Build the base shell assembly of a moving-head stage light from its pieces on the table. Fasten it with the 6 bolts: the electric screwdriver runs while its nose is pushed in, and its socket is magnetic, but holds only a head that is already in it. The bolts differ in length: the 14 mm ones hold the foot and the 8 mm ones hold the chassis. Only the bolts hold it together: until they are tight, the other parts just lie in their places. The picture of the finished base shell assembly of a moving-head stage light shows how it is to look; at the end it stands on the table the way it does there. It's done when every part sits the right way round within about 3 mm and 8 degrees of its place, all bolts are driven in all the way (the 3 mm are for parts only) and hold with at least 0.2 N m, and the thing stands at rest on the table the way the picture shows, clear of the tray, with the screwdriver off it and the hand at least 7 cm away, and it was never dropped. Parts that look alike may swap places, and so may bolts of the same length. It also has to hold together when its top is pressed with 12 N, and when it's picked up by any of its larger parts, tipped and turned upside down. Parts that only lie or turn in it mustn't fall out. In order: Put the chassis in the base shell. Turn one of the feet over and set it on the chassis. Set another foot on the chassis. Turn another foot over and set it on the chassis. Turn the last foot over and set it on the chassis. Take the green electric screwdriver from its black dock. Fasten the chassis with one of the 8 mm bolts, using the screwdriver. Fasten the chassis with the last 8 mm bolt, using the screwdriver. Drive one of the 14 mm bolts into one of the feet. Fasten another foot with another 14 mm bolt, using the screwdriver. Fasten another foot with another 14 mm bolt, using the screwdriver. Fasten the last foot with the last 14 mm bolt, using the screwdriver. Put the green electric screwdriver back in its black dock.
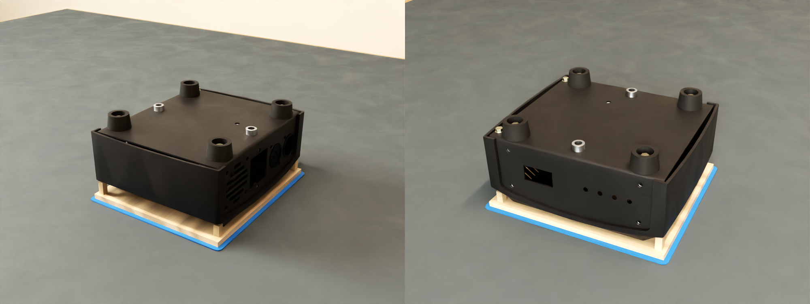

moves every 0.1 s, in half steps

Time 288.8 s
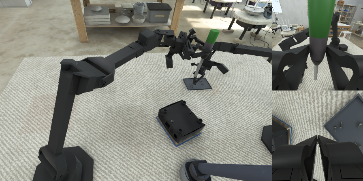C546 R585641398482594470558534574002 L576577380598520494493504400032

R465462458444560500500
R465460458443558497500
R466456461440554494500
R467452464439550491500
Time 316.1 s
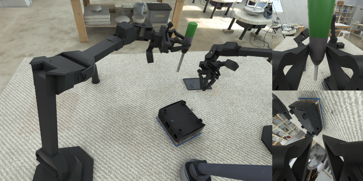C546 R585628371474562426574562526022 L555573382598521494493502400032

R506510472543440543500
R505510476543438543500
R506510479542434542500
R505508481540432541500
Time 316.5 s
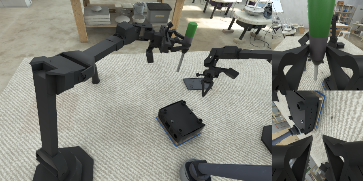C546 R587633367483573434543566561022 L555573382598521494493502400032

R507506483539432539500
R506504485537432538500
R507502488534434535500
R507500488530434533500
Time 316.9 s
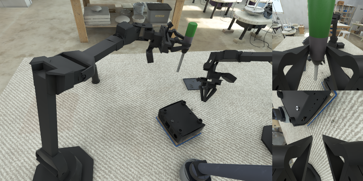C546 R588638364492582443501558582022 L555573382598521494493502400032

R506500490529436531500
R505498491527436530500
R505498493527434530500
R505496493525432529500
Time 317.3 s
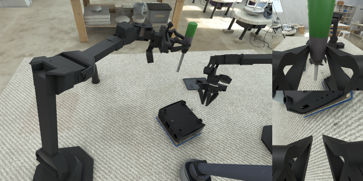C546 R590641363499588452462544581022 L555573382598521494493502400032

R502496494524432527500
R500494496522432526500
R496494499522430526500
R493492502522428526500
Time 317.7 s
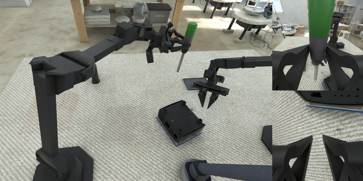C546 R591644362504592461432531566022 L555573382598521494493502400032

R487492506523428524500
R482494508523428524500
R477498508522426521500
R474500511520426521500
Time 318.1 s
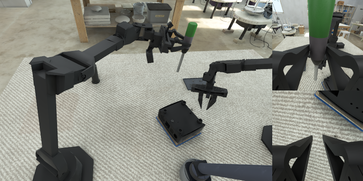C546 R589646362507596474406515529022 L555573382598521494493502400032

R470498512521424519500
R467498513519424518500
R464498514519424516500
R463496513519424516500
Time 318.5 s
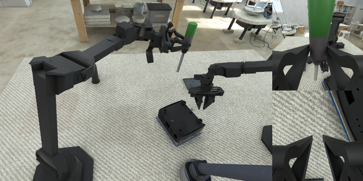C546 R587647363508599485401507492022 L555573382598521494493502400032

R461496513520424514500
R459494512519426512500
R460494510518432509500
R465494508516444508500
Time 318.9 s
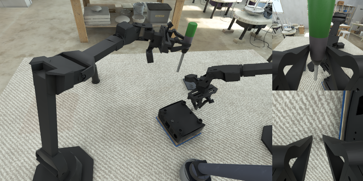C546 R581648365506600498415504447022 L555573382598521494493502400032

R469492507512458507500
R476492506509474505500
hold
hold
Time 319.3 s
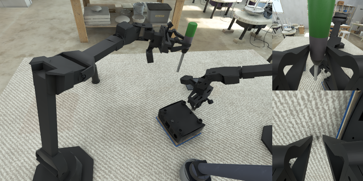C546 R579649365504600503426505433022 L555573382598521494493502400032

hold
hold
hold
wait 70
R490490503502498505497
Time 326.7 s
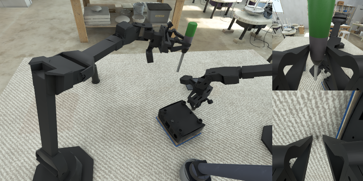C546 R579649366504600504427506432022 L555572382598521494493502400032

R495496502501498503500
R500502500501498503494
R504510500500498500500
R504518500
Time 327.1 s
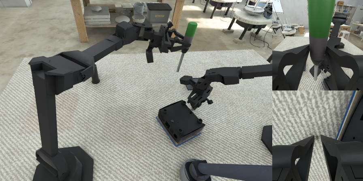C546 R579650365504600504427505432014 L555572382598521494493502400032

R501520503
R501518503501500503497
R501514503
R501510503
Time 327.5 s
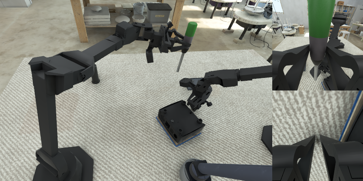C546 R579653365504600504428505431011 L555572382598521494493502400032

R499508504500500500500
R499504504
hold
R499502504500500500489
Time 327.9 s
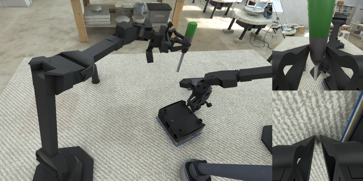C546 R580654365504600504428505431011 L555572382598521494493502400032

hold
hold
hold
hold
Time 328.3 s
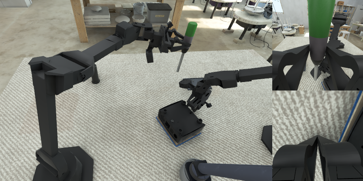C546 R579654364503600504428505431000 L555572382598521494493502400032

hold
hold
hold
hold
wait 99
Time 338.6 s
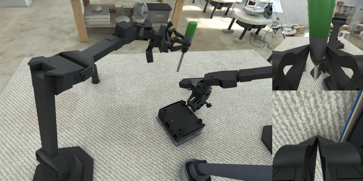C546 R579654364504600503428505431000 L555572382598521494493502400032

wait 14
R503498510502500501500
R495482507503500503500
R489462506503500508500
R490450509
R494438510503500508514
R495428513503504510507
R499430513498512510506
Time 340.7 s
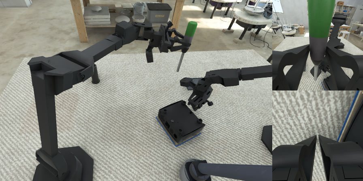C546 R580651365504600503428505431004 L555572382598521494493502400032

R500446511487524510500
R501464509479536509504
R495476509473548509500
R489482506468556511503
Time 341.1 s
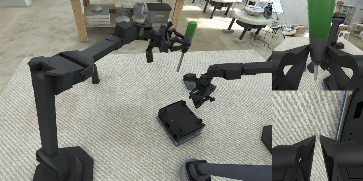C546 R581647365501600493417497444009 L555572382598521494493502400032

R489492500464562510500
R491500495460564508503
R489502496462564509500
R486500497461562511503
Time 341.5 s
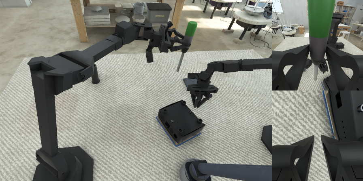C546 R580647365492596474404486478015 L555572382598521494493502400032

R486500497461562511500
R486500497461564511500
R486500497462564509500
R486498497464564510500
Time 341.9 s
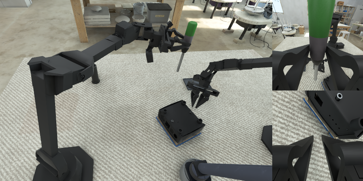C546 R578648364476588460403480516018 L555572382598521494493502400032

R484490498465564512500
R483480500466564515505
R483476500466564515500
R482474502466564515500
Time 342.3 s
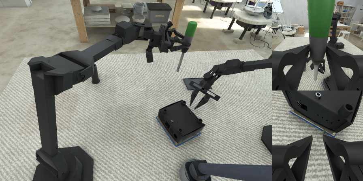C546 R577649363459579455414483547023 L555572382598521494493502400032

R480476501466564515497
R480482501467562513500
R482494497469554509500
R483504493474544505500
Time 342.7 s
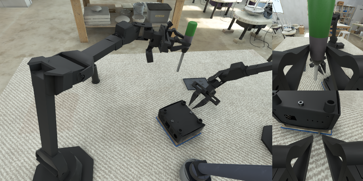C546 R575649362439567457438494578020 L555572382598521494493502400032

R483508493481532504500
R483510493489520502500
R481506495495510502500
R481498499500504504500
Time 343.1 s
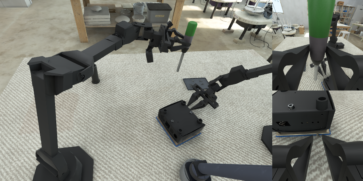C546 R572651361433563461450500587020 L555572382598520494493502400032

R484494502
hold
hold
hold
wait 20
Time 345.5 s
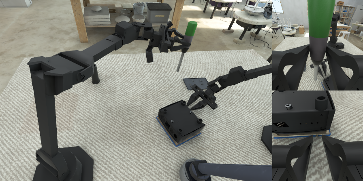C546 R571652361432562462450500587020 L555572382598520494493502400032

hold
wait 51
R490492503503500503503
R487494501
R484498498501500503495
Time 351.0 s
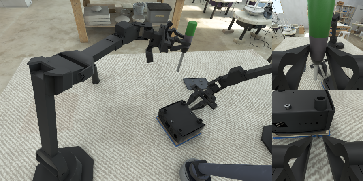C546 R571652361432562462451499587023 L555572382598520494493502400032

R482500497
R480502496
R479500498
R481500499502500505500
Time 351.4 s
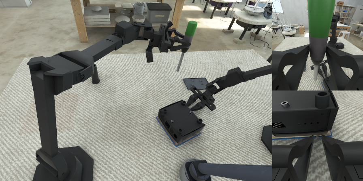C546 R570654359432562461450500587018 L555572382598520494493502400032

R482498502
R484496502
R486494503
R488494504
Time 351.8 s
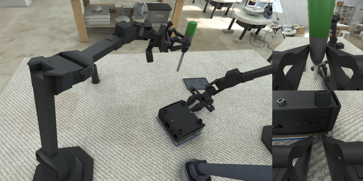C546 R569655359432562461450500587018 L555572382598520494493502400032

hold
hold
hold
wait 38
R492490505503500503497
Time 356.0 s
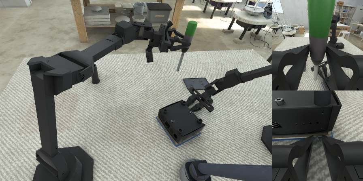C546 R568655359432562461450500587018 L555571382598520494493502400032

hold
hold
R492490505501500503497
hold
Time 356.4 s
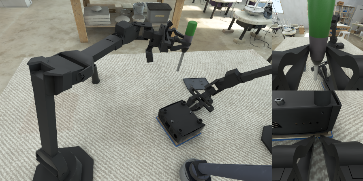C546 R568655359432562461450499587012 L555571382598520494493502400032

R492490505501500503497
hold
R492490503501500503497
hold
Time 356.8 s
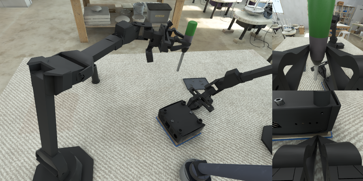C546 R568655359432562461450499587000 L555571382598520494493502400032

hold
hold
hold
hold
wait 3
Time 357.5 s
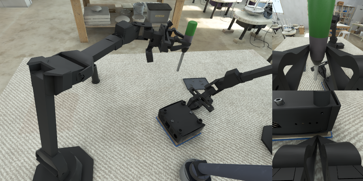C546 R568655359432562461450499587000 L555571382598520494493502400032

hold
hold
hold
hold
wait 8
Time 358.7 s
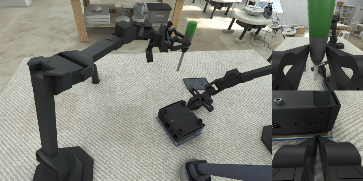C546 R568655359432562461450499587000 L555571382598520494493502400032

hold
hold
hold
hold
hold
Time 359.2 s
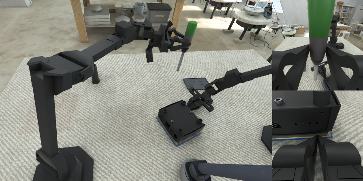C546 R568655359432562461450499587000 L555571382598520494493502400032

hold
hold
hold
hold
hold
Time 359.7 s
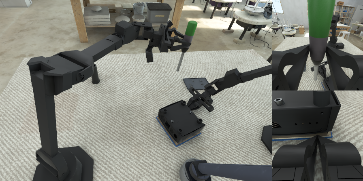C546 R568655359432562461450499587000 L555571382598520494493502400032

hold
hold
hold
hold
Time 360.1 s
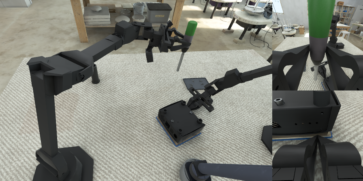C546 R568655359432562461450499587000 L555571382598520494493502400032

hold
hold
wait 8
R495488502
R497478501503500503500
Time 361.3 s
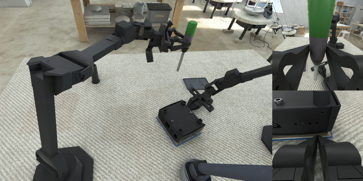C546 R568655359432562461450499587000 L555571382598520494493502400032

R501470503502500505508
R507464503
R510458506502500505513
R511458511
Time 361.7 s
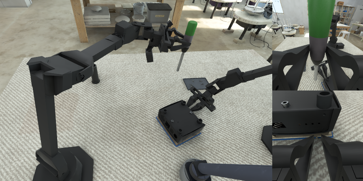C546 R570653359432562461450500587017 L555571382598520494493502400032

R511460511503502503507
R509462510
R506466507
hold
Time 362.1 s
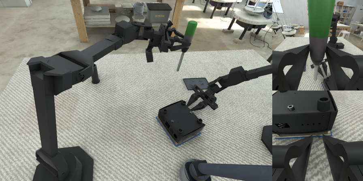C546 R572651359432562461450500587022 L555571382598520494493502400032

R499474504502500505500
hold
hold
R498476506
hold
hold
hold
R496476505
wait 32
R493480506
R490490505
R483496504503500503503
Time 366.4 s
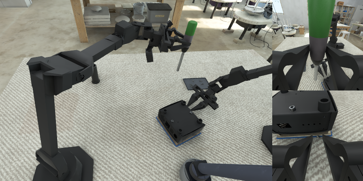C546 R572651359432562461450500587022 L555571382598520494493503400032

R480500501
R477504499501500503497
R477504499
R477502499502500505497
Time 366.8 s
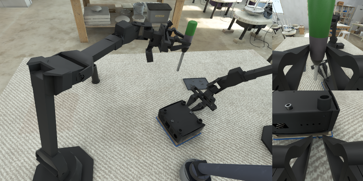C546 R570653359432562461450500587022 L555571382598520494493503400032

R478500500
R478498500
R480498501
hold
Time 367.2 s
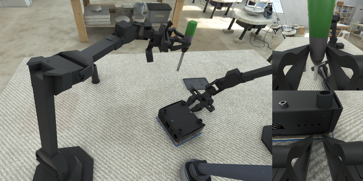C546 R568654358432562461450500587019 L555571382598520494493503400032

R486494503
hold
R490492505
hold
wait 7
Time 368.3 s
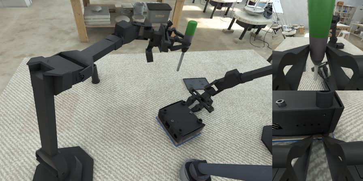C546 R568655358432562461450500587019 L555571382598520494493503400032

R490492505501500503497
hold
R490490505501500503497
R492490503
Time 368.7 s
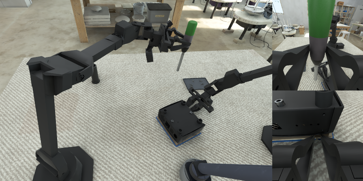C546 R568655358432562461450500587013 L555571382598520494493503400032

R492490503503500503497
hold
R492490503503500503497
hold
